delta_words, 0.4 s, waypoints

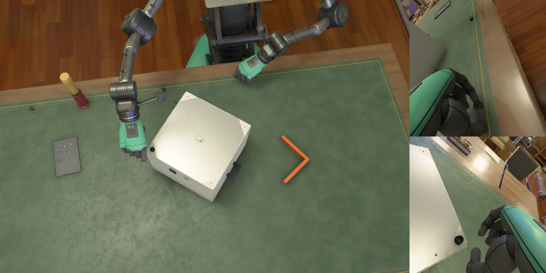R -197 1080 375, 0 100 -1, 14 -1 -99, 11, tips 17 29 106, 17 65 108, 7 43 74, -10 40 66, -21 39 59. L 160 1281 753, 0 100 0, 92 0 39, 4, tips 18 -33 107, 18 -60 107, 7 -43 69, -10 -41 61, -21 -40 55. Base. Camera 1296, 0 93 36, 100 0 0

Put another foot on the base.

R right 77 up 14 away 75 tipnear 5 ccw 7 tipright 15 close 1t500499500i500501500m500500500r500500499l500500500 L right 5 up 35 near 10 tipaway 20 ccw 10 tipleft 13 close 3t500497499i500502499m500500500r500501500l500500500
